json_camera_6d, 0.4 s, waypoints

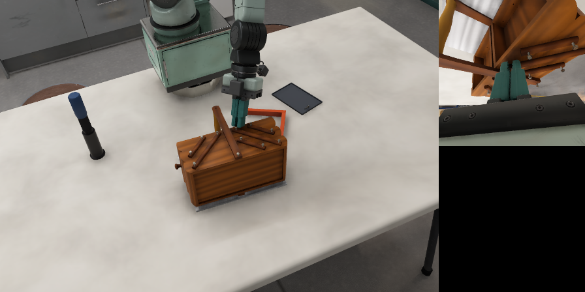R 51 -65 1114, -9 94 33, 88 23 -42, 6. Camera 920, -8 -71 -70
{"arm": {"position": [0.051, -0.065, 1.114], "rotation": [0.472, -0.247, 0.846, 0.876, 0.234, -0.421], "gripper": 0.006}}

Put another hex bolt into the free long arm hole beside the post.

{"arm": {"position": [0.051, -0.062, 1.117], "rotation": [0.472, -0.247, 0.846, 0.877, 0.234, -0.421], "gripper": 0.000}}
